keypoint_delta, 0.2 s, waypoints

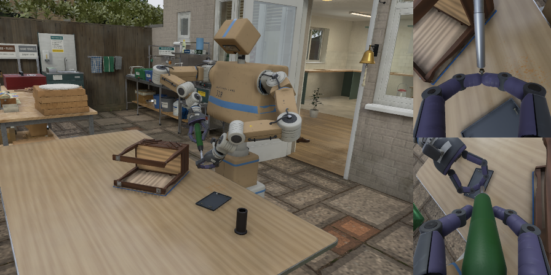R -19 428 1454, 16 69 -71, -90 40 19, 23, tips 0 -19 145, 0 20 146. L 4 535 1349, -41 71 58, 90 19 40, 0, tips 0 7 130, 0 -7 130. Base. Camera 654, 1 28 96, 100 -4 0

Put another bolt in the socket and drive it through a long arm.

R500499500486507503513495497t500528486i500460477 L500500502503500502495498499t500490493i500516489 B500500500
